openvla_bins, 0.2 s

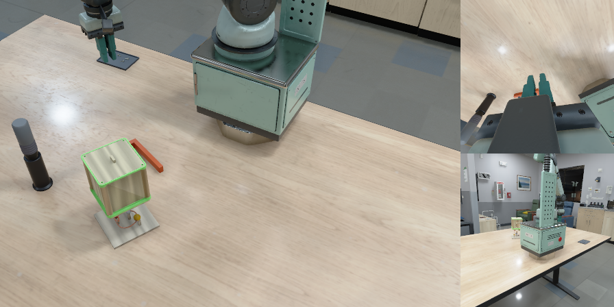R -322 -259 1277, -1 72 70, 83 -39 41, 12. Camera 893, 1 -72 -70

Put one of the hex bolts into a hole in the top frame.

121 106 157 128 128 128 32
